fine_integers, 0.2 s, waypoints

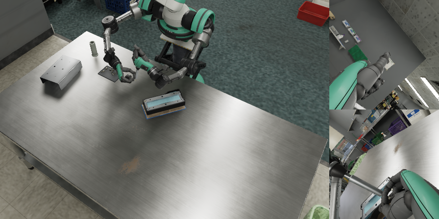R 622 58 172, -37 91 -19, 92 33 -23, 0, tips 17 43 106, 20 50 106, 7 44 67, -10 41 60, -21 40 54. L 593 82 391, -71 -63 33, -71 62 -33, 0, tips 66 -95 79, 21 -43 74, 5 -40 73, -11 -37 71, -29 -42 73. Base. Camera 1542 853 1349, -53 -35 -77, -54 84 -1
62181,5813,17164,-11797,-13759,-6843,0,1747,4304,10573,1956,5050,10647,666,4380,6703,-975,4105,6033,-2146,4023,5438,59267,8247,39059,2357,-12715,9377,0,6642,-9468,7938,2147,-4257,7423,509,-4029,7271,-1120,-3713,7071,-2858,-4249,7255,0,0,0

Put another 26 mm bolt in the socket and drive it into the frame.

62664,4758,17327,-11830,-13791,-6822,548,1738,3171,10685,1745,6287,10755,664,4434,7012,-976,3902,6383,-2093,3991,5618,59195,8101,39034,2210,-12503,9397,0,6353,-9616,7923,2165,-4293,7172,511,-4164,6799,-1173,-3895,6751,-2873,-4311,7202,0,20,-2
